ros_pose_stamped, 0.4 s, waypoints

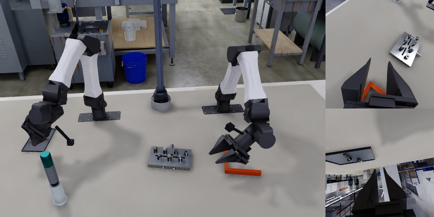R 296 -521 66, -3 -77 -64, 100 -3 -1, 20. L 467 160 90, 21 -74 -64, -96 -27 -1, 45. Camera 1211 -80 847, -81 6 -58, 8 100 -1
right_pose: {position: {x: 0.2961, y: -0.5209, z: 0.0660}, orientation: {x: 0.651, y: 0.631, z: -0.306, w: 0.291}}
right_gripper: {position: 0.0196}
left_pose: {position: {x: 0.4665, y: 0.1602, z: 0.0904}, orientation: {x: 0.719, y: -0.551, z: 0.340, w: 0.252}}
left_gripper: {position: 0.0455}

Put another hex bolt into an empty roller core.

right_pose: {position: {x: 0.2300, y: -0.5488, z: 0.0520}, orientation: {x: 0.695, y: 0.588, z: -0.320, w: 0.261}}
left_pose: {position: {x: 0.4666, y: 0.1603, z: 0.0904}, orientation: {x: 0.720, y: -0.551, z: 0.339, w: 0.252}}
